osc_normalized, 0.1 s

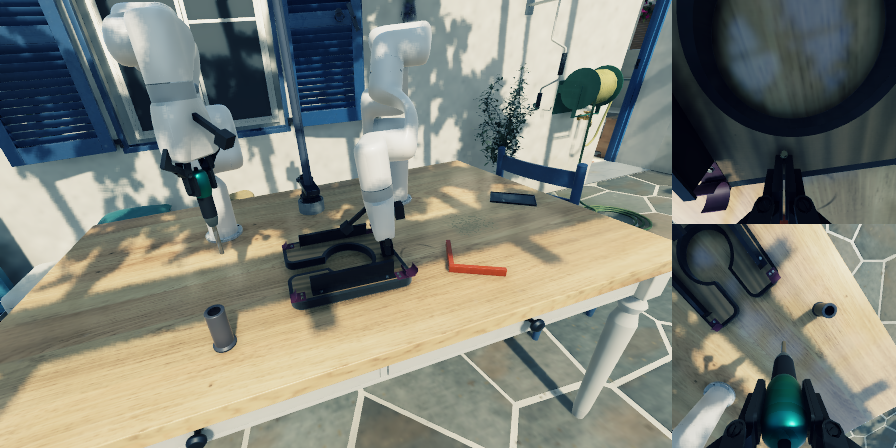R 439 -293 311, 0 0 -100, 76 -65 0, 36. L 450 109 57, 4 13 -99, -97 26 0, 2. Camera 1072 -184 487, -86 22 -46, 29 95 -8

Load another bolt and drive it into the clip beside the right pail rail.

[-0.001, 0.097, 0.003, 0.000, 0.000, 0.000, 1.00, -0.002, 0.008, 0.050, -0.058, 0.001, 0.013, 1.00]
